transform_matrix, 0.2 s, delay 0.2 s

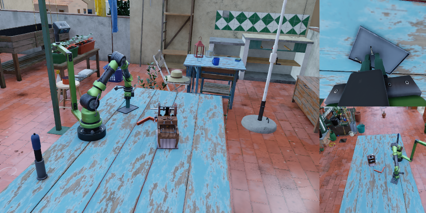R 372 238 23, -1 1 -100, -51 -86 0, 14. Camera -461 -1364 811, 53 75 -40, 83 -56 4
matrix: 0.863 -0.505 -0.012 0.372 -0.505 -0.863 0.008 0.238 -0.015 -0.001 -1.000 0.023; gripper: 0.014

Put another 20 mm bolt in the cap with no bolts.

matrix: 0.863 -0.505 -0.012 0.372 -0.505 -0.863 0.008 0.237 -0.014 -0.001 -1.000 0.014
